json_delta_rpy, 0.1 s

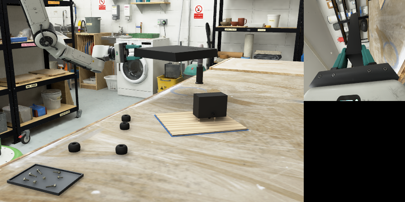R 501 512 215, 100 5 7, 7 0 -100, 43. Base. Camera 1252 -825 375, -44 86 -26, 89 45 0

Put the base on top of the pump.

{"arm": {"position": {"x": 2.3, "y": -2.1, "z": -0.5}, "rotation": {"roll": 0.0, "pitch": 0.0, "yaw": -0.7}, "grip": 0.35}}
